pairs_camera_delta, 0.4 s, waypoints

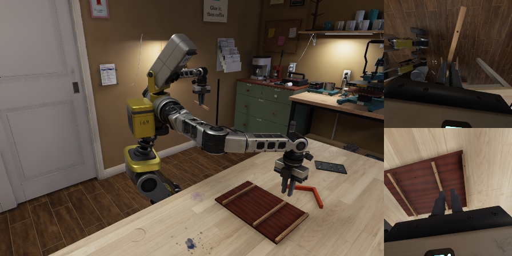R 368 245 920, -1 93 36, 63 28 -72, 15. L 63 -164 1599, 0 93 35, 92 -14 38, 7. Base. Camera 679, 0 -93 -36

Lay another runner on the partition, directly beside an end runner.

R: position x=+10 y=+96 z=-40 rotation rx=-0.1 ry=+0.6 rz=-0.1 | L: position x=+0 y=+0 z=+0 rotation rx=+0.0 ry=-0.1 rz=+0.0 grip=-7 | base forward=+0 left=+0 turn_left=+0.0
